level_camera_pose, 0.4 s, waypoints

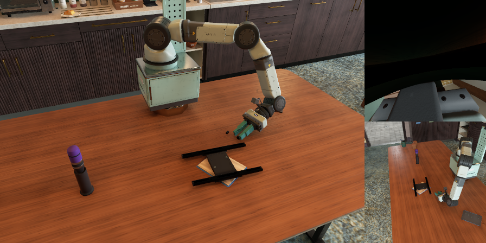R 241 719 878, -76 37 -54, 58 0 -82, 23. Camera 1505, 0 59 80, 100 1 0
R560680469424537446558500418023

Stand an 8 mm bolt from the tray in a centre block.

R580675487439572467546499411023
